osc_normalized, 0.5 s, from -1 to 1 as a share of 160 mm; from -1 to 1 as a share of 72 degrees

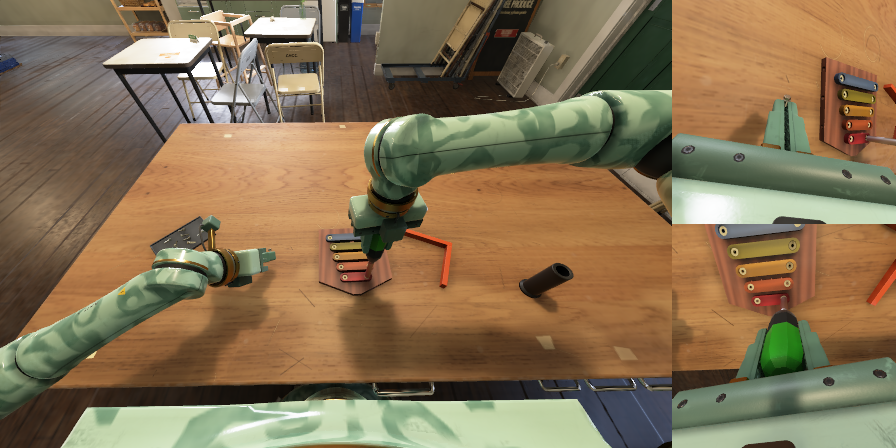R 394 -82 172, 0 1 -100, 17 -98 -1, 34. L 430 157 64, 55 -38 -74, -12 -92 38, 3. Base. Camera 166 -1 542, 60 -1 -80, -1 -100 0

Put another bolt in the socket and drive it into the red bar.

[0.001, 0.013, 0.000, 0.000, 0.000, 0.000, 1.00, -0.101, -0.638, 0.036, 0.132, -0.321, -0.245, 1.00, 0.000, 0.000, 0.000]
